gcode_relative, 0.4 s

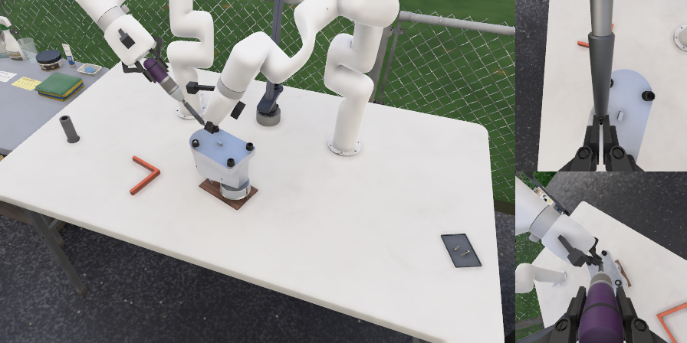R 456 -176 450, 13 72 -68, 67 -57 -48, 37. L 456 -21 304, 0 -43 -90, -100 0 0, 4. Camera 1255 409 1010, -66 -24 -71, -34 94 0

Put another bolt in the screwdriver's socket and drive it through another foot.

T1 G91 G1 X-0.2 Y0.0 Z0.4 A-1.0 B9.6 C-11.4 S0.0
T2 G91 G1 X0.0 Y0.0 Z0.0 A0.0 B0.0 C0.0 S0.0
